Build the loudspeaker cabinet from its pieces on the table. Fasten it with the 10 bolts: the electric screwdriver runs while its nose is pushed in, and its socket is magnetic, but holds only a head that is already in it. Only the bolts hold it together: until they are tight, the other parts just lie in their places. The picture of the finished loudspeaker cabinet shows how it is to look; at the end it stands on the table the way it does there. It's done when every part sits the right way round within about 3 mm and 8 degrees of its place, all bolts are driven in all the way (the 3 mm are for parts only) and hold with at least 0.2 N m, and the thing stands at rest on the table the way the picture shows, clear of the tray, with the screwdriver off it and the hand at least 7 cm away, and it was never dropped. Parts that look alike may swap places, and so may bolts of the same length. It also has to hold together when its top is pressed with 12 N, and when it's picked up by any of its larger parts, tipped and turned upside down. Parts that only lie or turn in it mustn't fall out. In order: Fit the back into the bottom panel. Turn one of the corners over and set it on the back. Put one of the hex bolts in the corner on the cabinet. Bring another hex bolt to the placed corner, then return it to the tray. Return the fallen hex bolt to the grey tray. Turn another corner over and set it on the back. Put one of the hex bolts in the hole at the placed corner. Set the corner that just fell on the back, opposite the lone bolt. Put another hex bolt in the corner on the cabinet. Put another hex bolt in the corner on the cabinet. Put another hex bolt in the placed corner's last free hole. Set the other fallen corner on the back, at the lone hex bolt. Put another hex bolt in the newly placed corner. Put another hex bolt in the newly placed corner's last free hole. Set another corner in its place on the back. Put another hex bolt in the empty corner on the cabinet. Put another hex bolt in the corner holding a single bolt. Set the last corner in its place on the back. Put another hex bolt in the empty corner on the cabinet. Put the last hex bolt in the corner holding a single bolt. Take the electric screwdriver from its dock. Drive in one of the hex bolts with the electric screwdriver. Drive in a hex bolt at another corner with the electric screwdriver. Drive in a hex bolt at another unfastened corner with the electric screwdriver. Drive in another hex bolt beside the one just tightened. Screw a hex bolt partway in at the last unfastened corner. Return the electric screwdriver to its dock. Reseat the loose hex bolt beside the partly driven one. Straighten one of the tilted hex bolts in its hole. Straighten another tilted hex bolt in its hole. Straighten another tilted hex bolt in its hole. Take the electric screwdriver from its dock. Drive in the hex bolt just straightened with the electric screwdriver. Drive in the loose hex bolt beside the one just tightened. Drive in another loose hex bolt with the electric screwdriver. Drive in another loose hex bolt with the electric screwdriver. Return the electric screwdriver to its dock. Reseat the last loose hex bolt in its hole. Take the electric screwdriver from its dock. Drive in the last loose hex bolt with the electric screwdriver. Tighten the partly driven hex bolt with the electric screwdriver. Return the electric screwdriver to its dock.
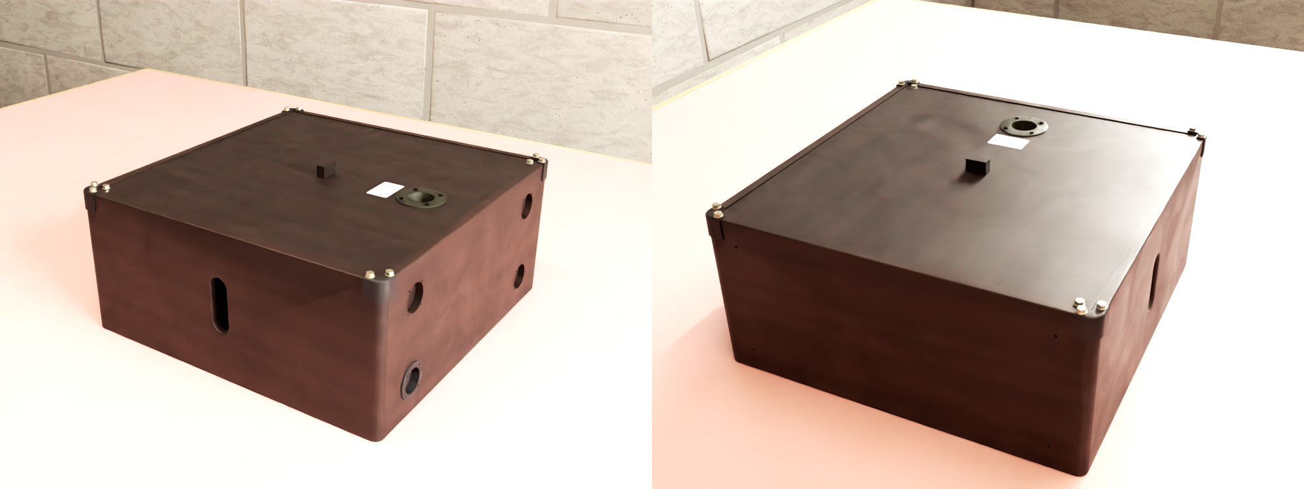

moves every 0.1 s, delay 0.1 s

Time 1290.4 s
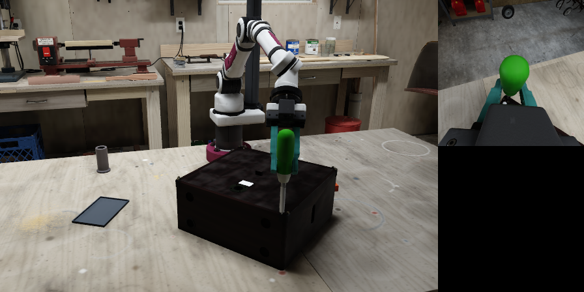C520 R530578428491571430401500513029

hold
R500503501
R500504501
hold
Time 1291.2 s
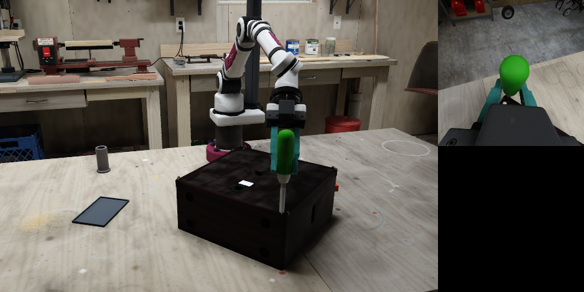C520 R530578428491571430401500513029

hold
R500504500
hold
hold
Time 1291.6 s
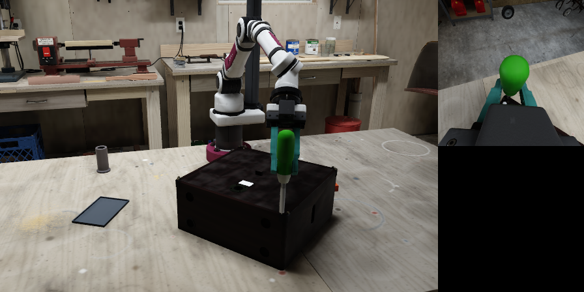C520 R530579428491571430401500513029

hold
R499504500
hold
hold
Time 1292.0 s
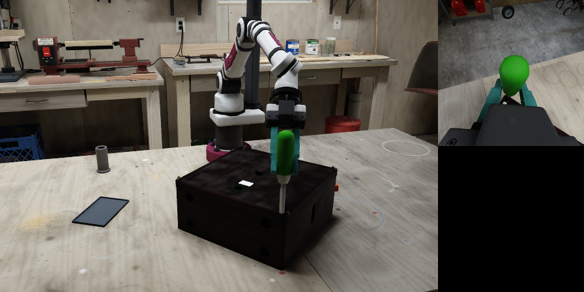C520 R530579428491571430401500513029

R499504500
hold
hold
hold
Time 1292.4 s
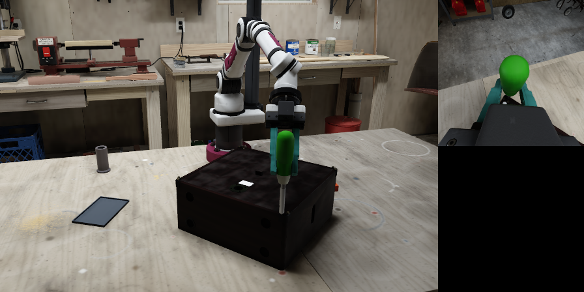C520 R530579428492571430401500513029

hold
R500504500
hold
R500504500
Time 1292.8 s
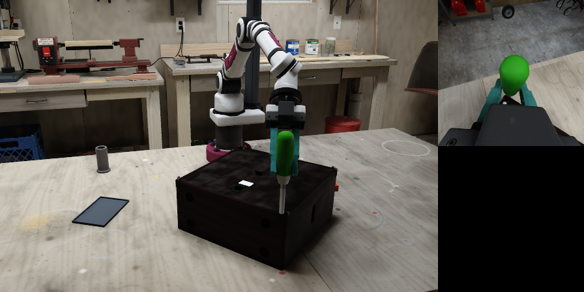C520 R530579428491571430401500513029

R500504500
hold
R500505500
hold
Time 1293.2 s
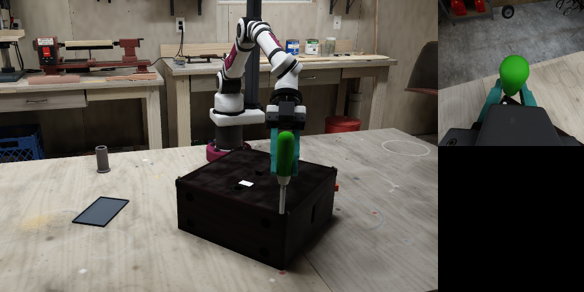C520 R530579428491571430401500513029

R500504500
hold
hold
hold
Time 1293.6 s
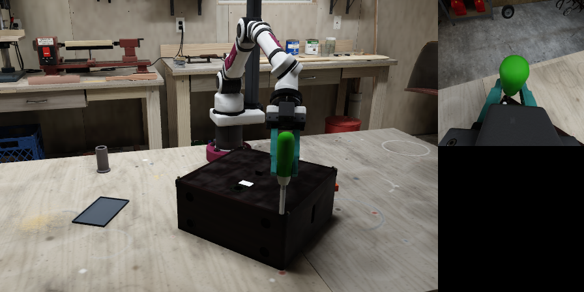C520 R530579428491571430401500513029

hold
hold
hold
hold
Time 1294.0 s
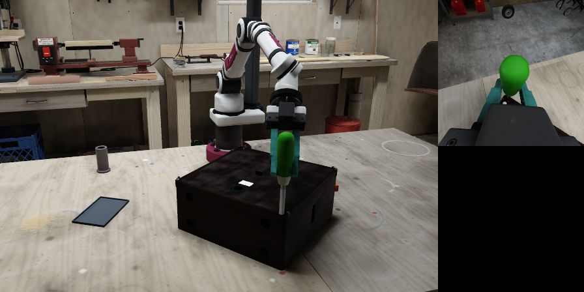C520 R530580428491571430401500512029

hold
hold
hold
hold
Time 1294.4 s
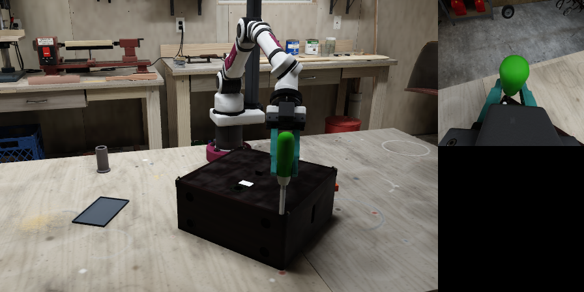C520 R530580428491571430401500513029

hold
hold
hold
hold
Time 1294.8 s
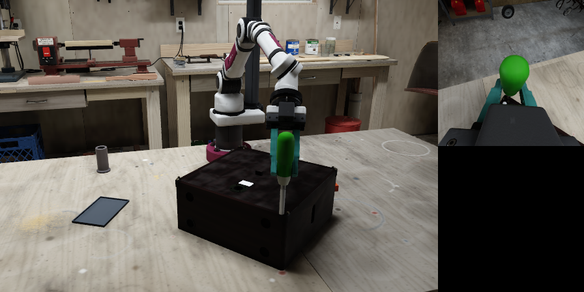C520 R530580428491571430401500513029

hold
hold
hold
hold
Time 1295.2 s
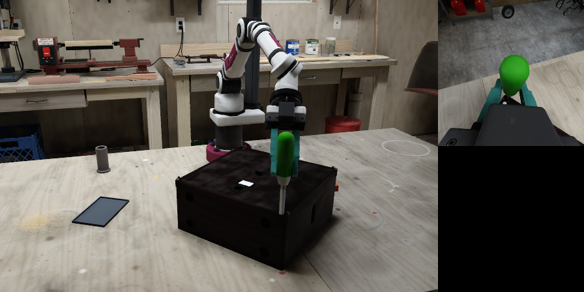C520 R530580428491571430401500513029

hold
hold
hold
hold
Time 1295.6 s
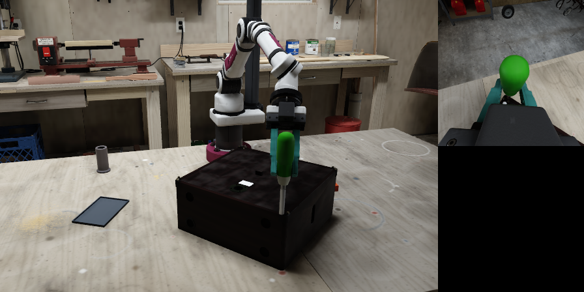C520 R530580428491571430401500513029

hold
hold
hold
hold
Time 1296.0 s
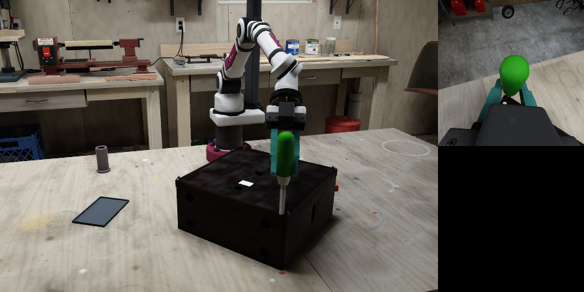C520 R530580428491571430401500513029

hold
hold
hold
hold
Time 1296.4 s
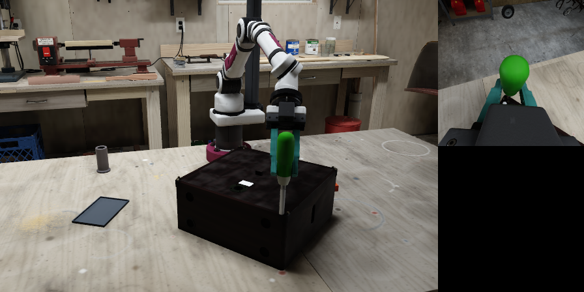C520 R530580428491571430401500513029

hold
hold
hold
hold
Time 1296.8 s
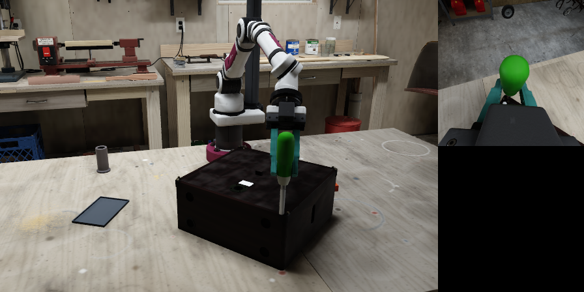C520 R530580428491571430401500513029

hold
hold
hold
hold
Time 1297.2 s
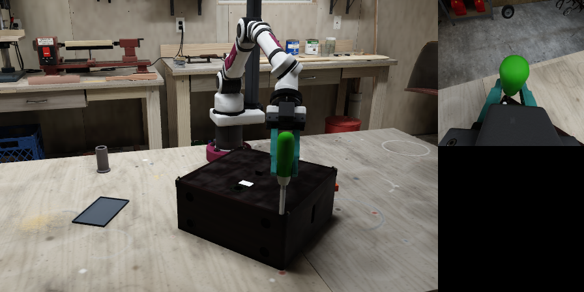C520 R530580428491571430401500513029

hold
hold
hold
hold
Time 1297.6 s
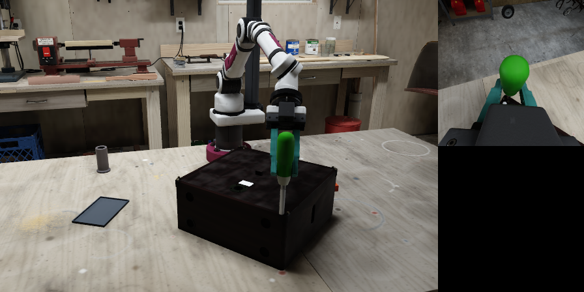C520 R530580428491571430401500513029

hold
hold
hold
hold
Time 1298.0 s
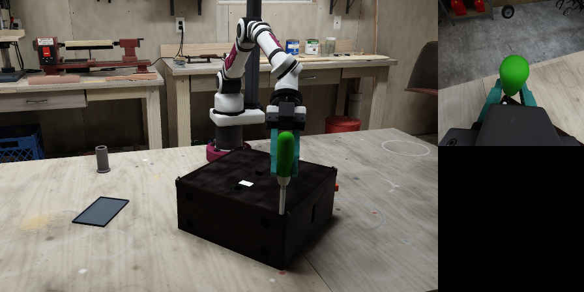C520 R530580428491571430401500513029

hold
hold
hold
hold
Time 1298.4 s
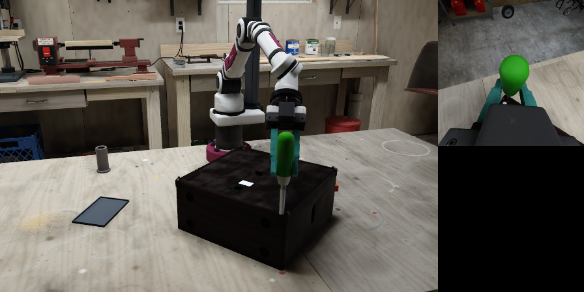C520 R530580428491571430401500513029

hold
hold
hold
hold
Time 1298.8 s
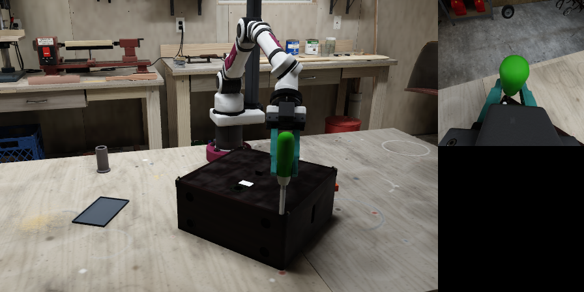C520 R530580428491571430401500513029

hold
hold
hold
hold
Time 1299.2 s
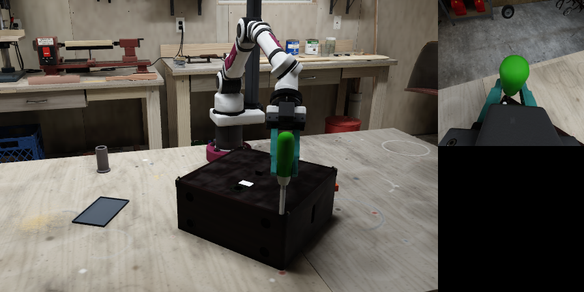C520 R530580428491571430401500513029

hold
hold
hold
hold
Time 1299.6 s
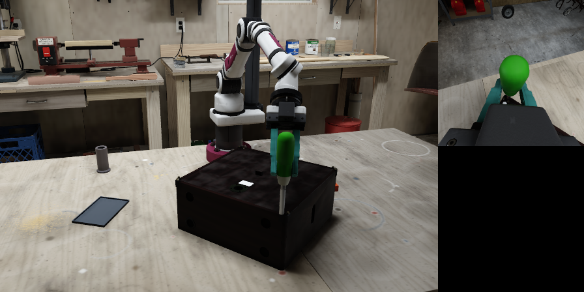C520 R530580428491571430401500513029

hold
hold
hold
hold
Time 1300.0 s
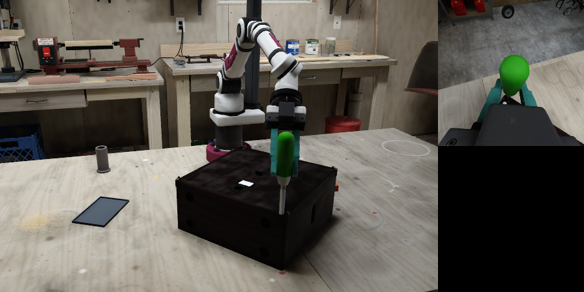C520 R530580428491571430401500513029

hold
R500503500
R500502500
R499500500
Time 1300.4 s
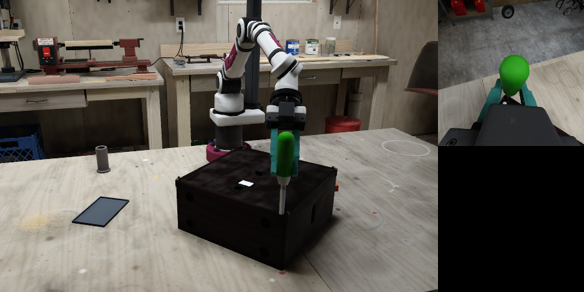C520 R530579428491571430401500513029

R499497501
R499494501
R499490501
R496488501501501500500
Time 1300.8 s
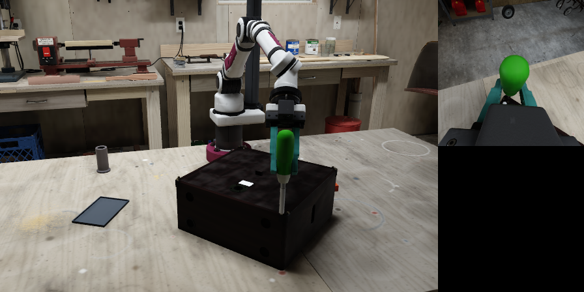C520 R529578428491572431401500513029

R489491501500503500500
R478494502500505500500
R465497504500509500500
R454499507501512500500
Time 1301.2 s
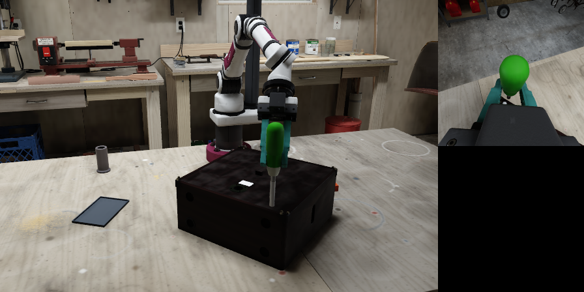C520 R522575429488572432402500518029

R448501509501514500500
R446503511501515500500
R447504514501515500500
R447504516501515500500
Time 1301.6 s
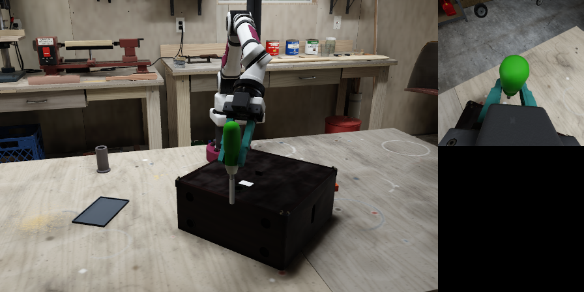C520 R500576433475573436407501538029

R446503518501516501500
R446501520501516501500
R447501522500516500500
R448501524500516500500
